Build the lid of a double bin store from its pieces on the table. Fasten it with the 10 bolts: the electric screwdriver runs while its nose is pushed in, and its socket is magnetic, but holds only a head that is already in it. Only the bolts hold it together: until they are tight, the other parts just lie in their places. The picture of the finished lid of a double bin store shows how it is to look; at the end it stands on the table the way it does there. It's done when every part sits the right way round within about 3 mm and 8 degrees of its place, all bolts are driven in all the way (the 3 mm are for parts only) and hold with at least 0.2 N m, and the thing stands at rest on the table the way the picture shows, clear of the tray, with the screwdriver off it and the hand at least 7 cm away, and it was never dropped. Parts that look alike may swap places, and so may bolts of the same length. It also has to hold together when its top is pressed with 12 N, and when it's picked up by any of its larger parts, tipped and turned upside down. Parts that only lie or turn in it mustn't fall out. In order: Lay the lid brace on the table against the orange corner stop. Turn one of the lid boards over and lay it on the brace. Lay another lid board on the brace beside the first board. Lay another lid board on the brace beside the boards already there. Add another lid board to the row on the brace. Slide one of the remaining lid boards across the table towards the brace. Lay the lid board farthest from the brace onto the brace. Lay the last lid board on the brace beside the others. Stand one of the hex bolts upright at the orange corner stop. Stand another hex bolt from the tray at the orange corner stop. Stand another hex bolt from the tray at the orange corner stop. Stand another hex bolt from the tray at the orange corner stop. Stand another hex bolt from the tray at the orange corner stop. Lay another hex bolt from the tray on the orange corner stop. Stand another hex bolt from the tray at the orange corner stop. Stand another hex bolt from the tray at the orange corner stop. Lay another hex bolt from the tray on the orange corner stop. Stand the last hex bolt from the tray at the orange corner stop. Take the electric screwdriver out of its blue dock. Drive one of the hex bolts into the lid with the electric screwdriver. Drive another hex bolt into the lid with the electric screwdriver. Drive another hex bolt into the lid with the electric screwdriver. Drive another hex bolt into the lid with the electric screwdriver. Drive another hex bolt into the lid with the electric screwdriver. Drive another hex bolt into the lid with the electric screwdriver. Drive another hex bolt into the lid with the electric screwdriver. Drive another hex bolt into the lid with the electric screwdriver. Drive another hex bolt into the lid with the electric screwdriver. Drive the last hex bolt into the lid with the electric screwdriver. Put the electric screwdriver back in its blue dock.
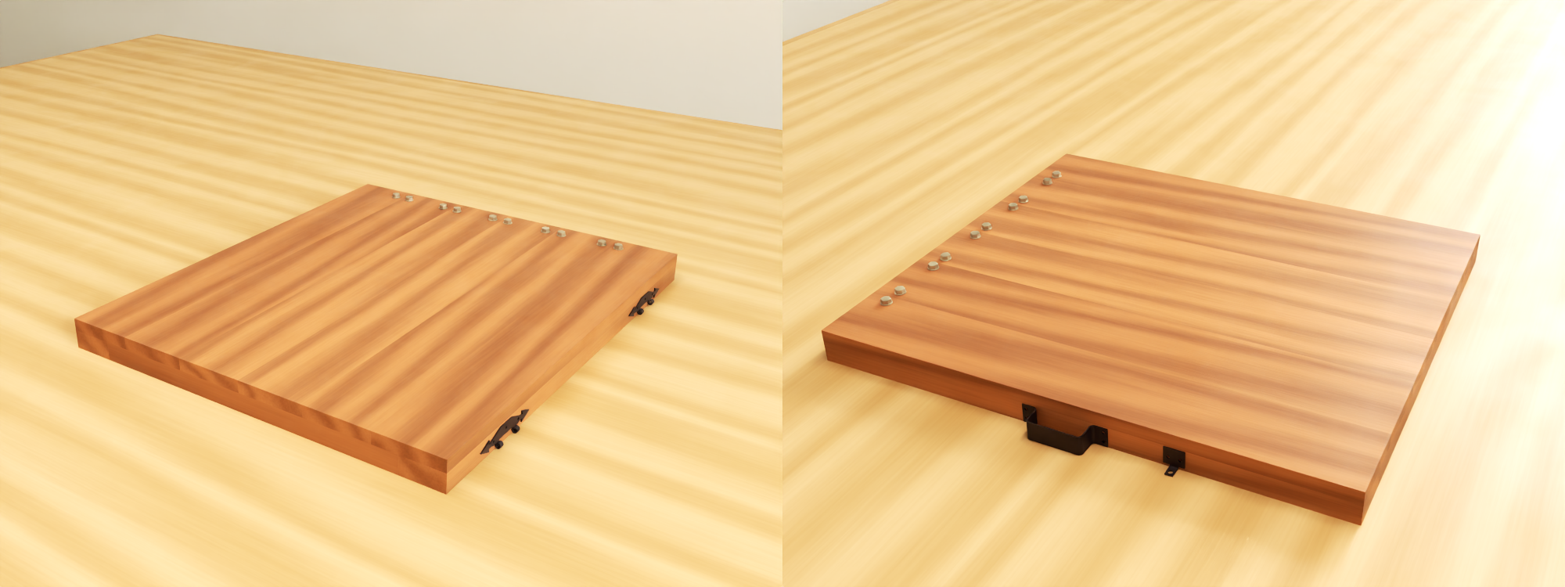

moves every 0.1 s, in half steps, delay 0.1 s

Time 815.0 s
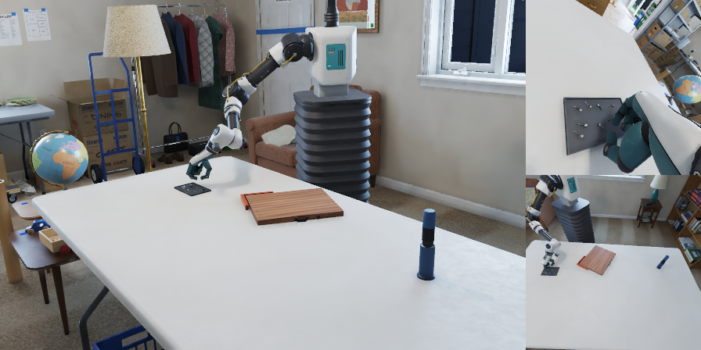C517 R423662775496600500400496503003t518534606i518560608m507543574r490540566l479539559e465583849

R489526493
R492528495
R496526496
R498522498
R500516498
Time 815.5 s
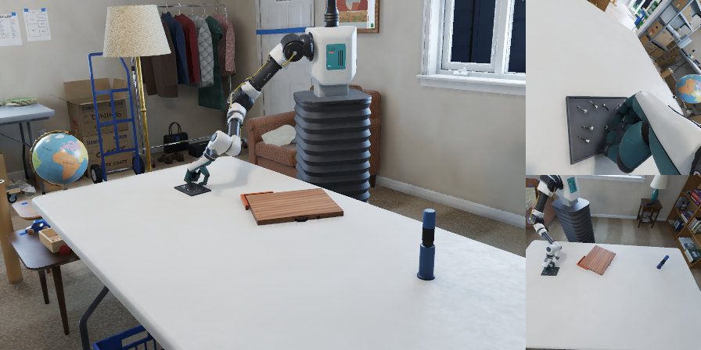C517 R421670774497600500400497503003t518534606i518560608m507543574r490540566l479539559e471590845

R502510500
hold
hold
R502498500
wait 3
Rt500500501
hold
hold
R502500500
hold
Rt500499500
hold
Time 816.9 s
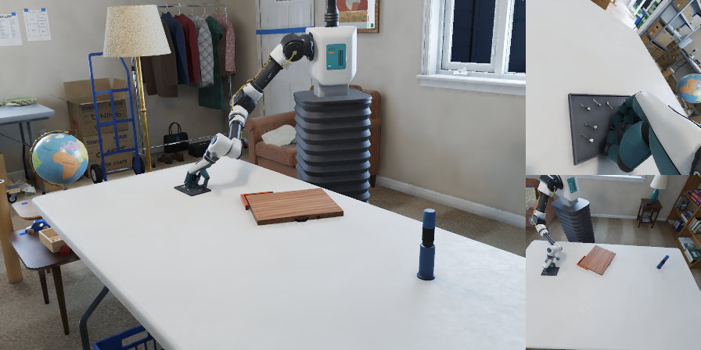C517 R421671774497600500400497502002t517534606i518559608m507543574r490540566l479539559e472592845

hold
R502500500t500499501
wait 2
Rt500501501i500498501
Rt500502499i500498499m500500499
R502498500500500502500t501504498i501496498m500500497r500501498l500501498
Rt501506497i501494497r500500497l501500497
Ri501495498m500500497r500500497l501500497
Rt500504499m500500497r500500497l501500497
R502496500t500503500i500498500m500500497r500500497
Rt500501501i500500501m500500497r500500497l500500498
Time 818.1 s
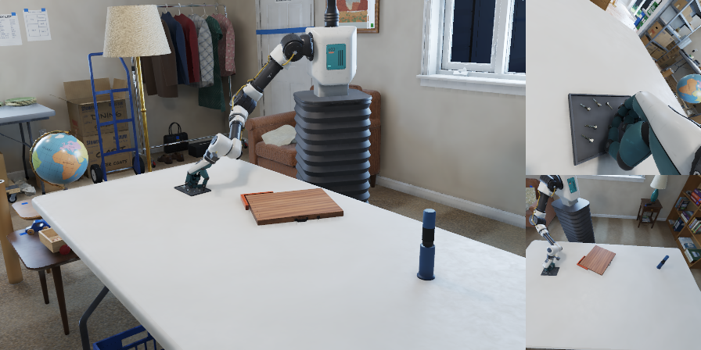C517 R421671774496600500400496502000t518540604i519554605m507543570r490540562l479539556e472592845

Rm500500497r500500497l500500498
Rt500501500i500499500r500501498l500501499
Ri500498500m500501499
Rt500500501i500500501m500501499r500502499l500501500
Rt500498501i500501501m500500502r500501501l500500501
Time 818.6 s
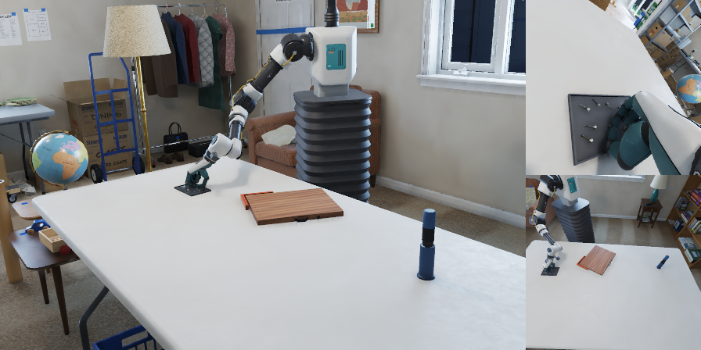C517 R421671774496600500400496502000t518540605i519554607m507544566r490541559l479540554e472592845

Rm500500503r500500503l500499502
Rt500501500i500499500m500499504r500499504l500499503
Rt500504499i500497499r500499502
R502498500t500505498i500496498m500500499r499500499l500501499
Rt501505498i501496498m500500497r500500497
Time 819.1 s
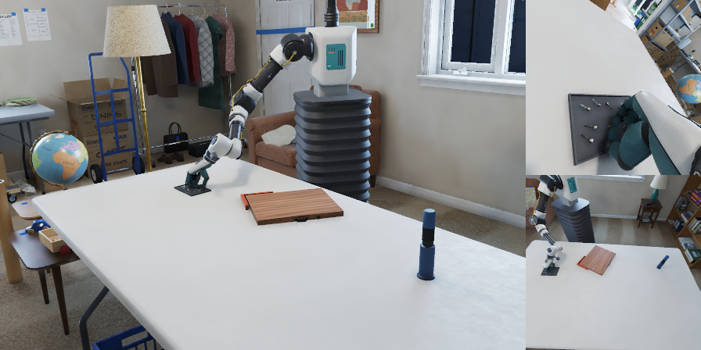C517 R421671774496600500400496502000t518540606i519554607m507543570r490541562l479540556e472592845

Ri501495497l501501498
Rm500500497r500501497l500501498
Rt500502499i500497498m500500497l500501498
Rm500501498
Rm500501500
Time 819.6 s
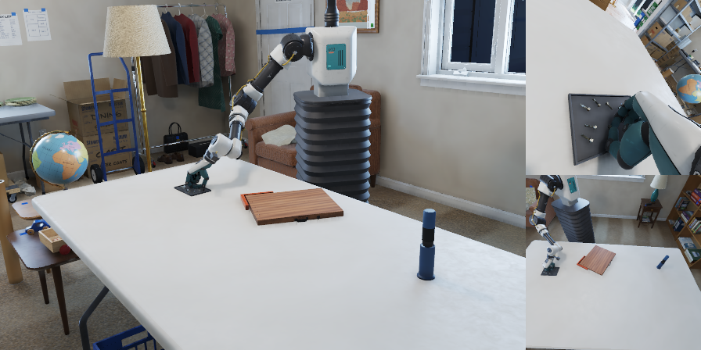C517 R421671774496600500400496502000t518541605i519554607m507543565r490542558l478541553e472592845

Rr500500501l500499501
Rm500500502
hold
Rr500500501
hold
hold
Rl501500500
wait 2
R502496500
R502492500
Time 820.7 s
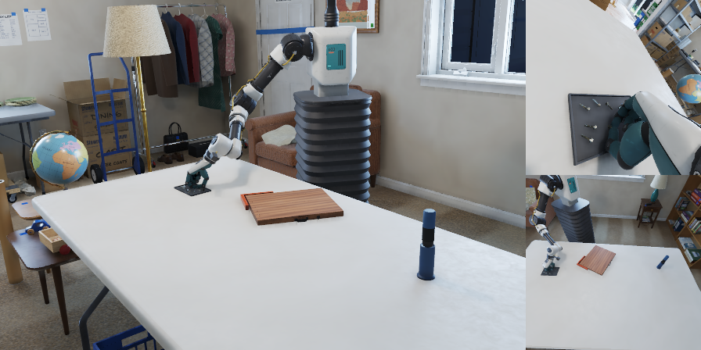C517 R421671774496600500400496502000t518541605i519554607m507544567r490542560l479541554e472592845

R502488498
R502482498
R502478498
R502474498t501503499i501496498m500500499r500500499
R508468495r500501498l500500499
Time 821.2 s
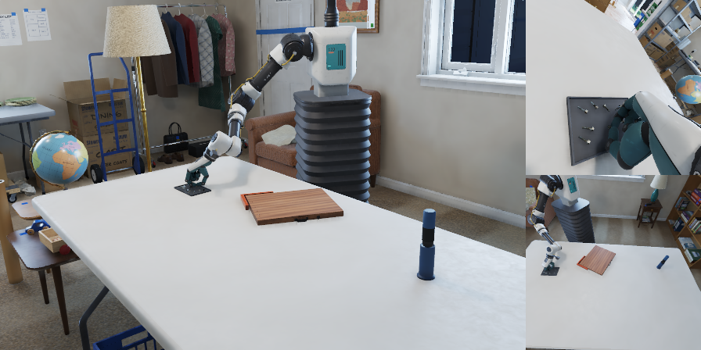C517 R421668774496600500400496503000t518541605i519554607m507544567r490542560l479541554e470589846

R513462491t500504498i501495497m500501498l500501498
R526458476500498500500t500505498m500501498r500501498
R540458463m500501498r500501498
R557464446500494500500m500500498l500500499
R568472435502492500500
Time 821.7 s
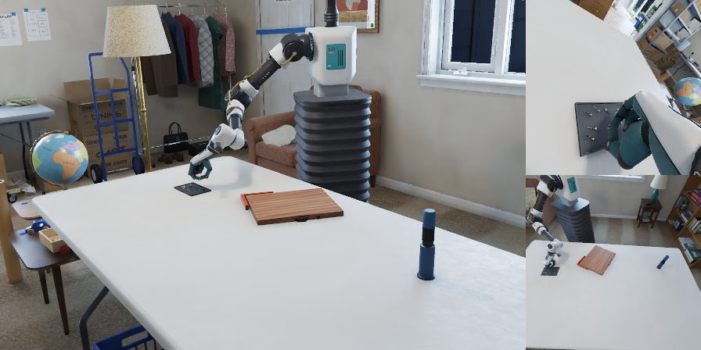C517 R428659767496600500400496501000t518541605i519553607m507545564r490543557l478542552e469588845

R575476429502490500500
R581480426500492498500i501495497
R582488430500490500500
R582494430500490500500
R579498429500490500500
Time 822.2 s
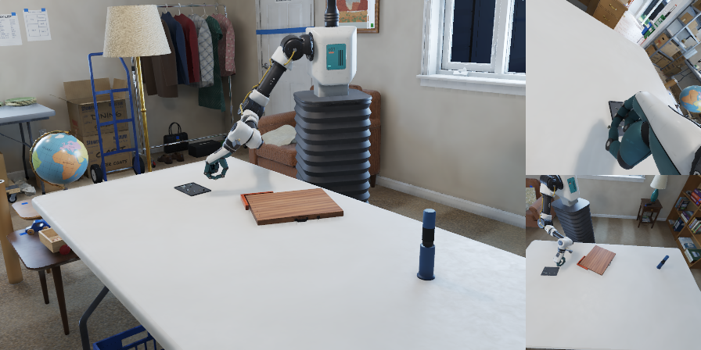C517 R448655750496600500400496492000t518541606i519553607m507545563r490543556l478541551e485602832

R577500429500490500500
R574500433500490500500
R570500437498490500500
R562502444498492500500
R555506450500494500500
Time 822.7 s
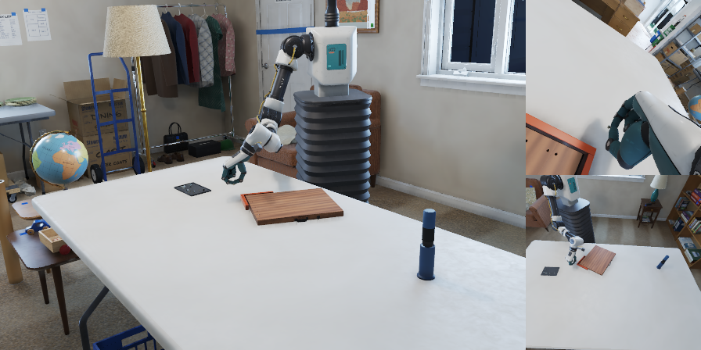C517 R467656732496600500401496484000t518541606i519553607m507545563r490543556l478541551e504608818

R549510457500494500500
R542510463498494500500
R534512472
R526512476500498500500
R519512485
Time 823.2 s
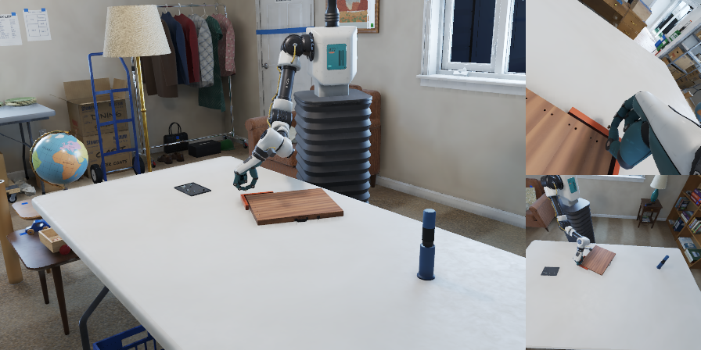C517 R476659724496600500402496481000t518541606i519553607m507545563r490543556l478541551e514608809

R513510491
R506506500
hold
hold
hold
hold
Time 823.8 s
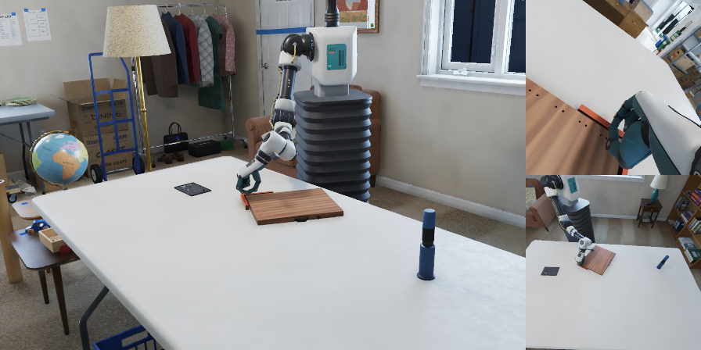C517 R477661723496600500402496480000t518541606i519553607m507545563r490543556l478541551e516608808

hold
hold
hold
hold
hold
hold
Rt501505497
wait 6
Ri501495498
hold
hold
hold
hold
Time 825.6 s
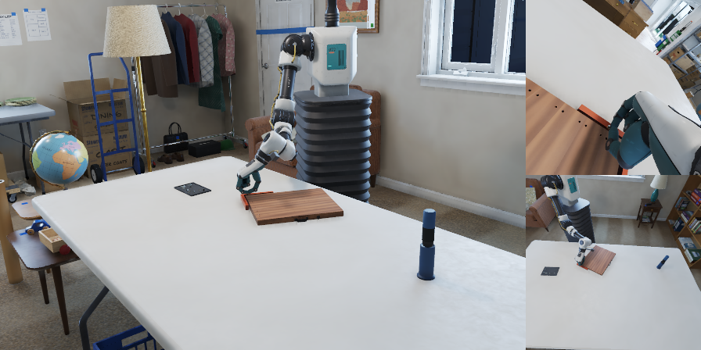C517 R477661723496600500402496480000t518541606i519553607m507545563r490543556l478541551e516608808

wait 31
Ri501496498
hold
R500498502
R496502506
R491508513i500497498
R489514515t501504497
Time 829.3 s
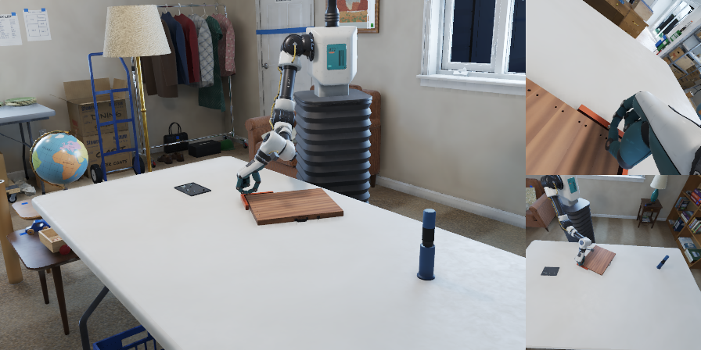C517 R477662724496600500402496480000t518541606i520553608m507545563r490543556l478541551e515608809

R491516513498502500500
R497514508
R500510504
R502504502
hold
